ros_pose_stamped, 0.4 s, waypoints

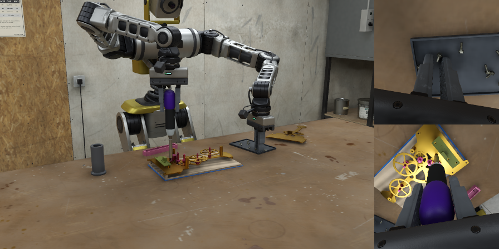R 532 -207 202, -1 1 -100, -50 -86 0, 35. L 514 156 15, 0 0 -100, -99 12 0, 11. Base. Camera 1568 -702 450, -85 46 -25, 47 88 -1
right_pose: {position: {x: 0.5316, y: -0.2066, z: 0.2019}, orientation: {x: -0.966, y: 0.260, z: 0.006, w: 0.003}}
right_gripper: {position: 0.0346}
left_pose: {position: {x: 0.5142, y: 0.1559, z: 0.0150}, orientation: {x: 0.665, y: -0.747, z: 0.002, w: 0.001}}
left_gripper: {position: 0.0109}
base: {forward: 0.0000, left: 0.0000, turn_left: 0.000}

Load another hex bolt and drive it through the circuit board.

right_pose: {position: {x: 0.5320, y: -0.2069, z: 0.1980}, orientation: {x: -0.966, y: 0.260, z: 0.006, w: 0.003}}
right_gripper: {position: 0.0246}
left_pose: {position: {x: 0.5143, y: 0.1559, z: 0.0140}, orientation: {x: 0.665, y: -0.747, z: 0.001, w: 0.002}}
left_gripper: {position: 0.0030}
base: {forward: 0.0000, left: -0.0001, turn_left: 0.000}
